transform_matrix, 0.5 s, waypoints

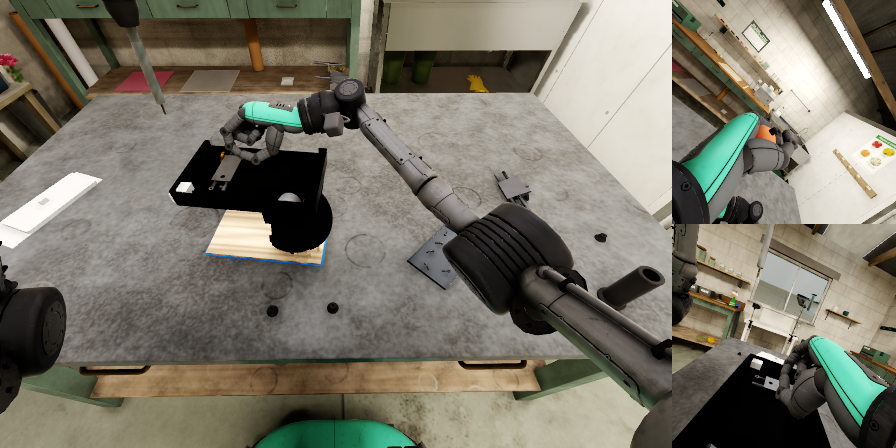R 557 169 215, -23 63 -74, 19 77 60, 0, tips 17 41 106, 20 52 107, 7 44 64, -10 42 57, -21 41 52. L 491 127 565, 46 -89 2, -88 -45 -13, 0, tips 36 -65 102, 19 -36 71, 5 -35 70, -9 -31 65, -22 -31 61. Base. Camera 137 -1 529, 64 -1 -77, -1 -100 0
right matrix: -0.954 0.188 -0.234 0.557 -0.003 0.775 0.632 0.169 0.300 0.604 -0.739 0.215; gripper: 0.000; thumb: 0.017 0.041 0.106; index: 0.020 0.052 0.107; middle: 0.007 0.044 0.064; ring: -0.010 0.042 0.057; little: -0.021 0.041 0.052
left matrix: -0.129 -0.881 0.455 0.491 -0.041 -0.454 -0.890 0.127 0.991 -0.134 0.022 0.565; gripper: 0.000; thumb: 0.036 -0.065 0.102; index: 0.019 -0.036 0.071; middle: 0.005 -0.035 0.070; ring: -0.009 -0.031 0.065; little: -0.022 -0.031 0.061
base: 0.000 0.000 0.000

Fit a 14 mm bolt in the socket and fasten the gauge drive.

right matrix: -0.954 0.188 -0.234 0.557 -0.003 0.775 0.632 0.169 0.300 0.604 -0.738 0.214; gripper: 0.001; thumb: 0.018 0.045 0.104; index: 0.019 0.049 0.106; middle: 0.007 0.044 0.065
left matrix: -0.113 -0.883 0.456 0.553 0.033 -0.462 -0.886 0.164 0.993 -0.085 0.082 0.426; thumb: 0.034 -0.075 0.096; index: 0.021 -0.043 0.054; middle: 0.005 -0.044 0.054; ring: -0.008 -0.041 0.053; little: -0.022 -0.042 0.049
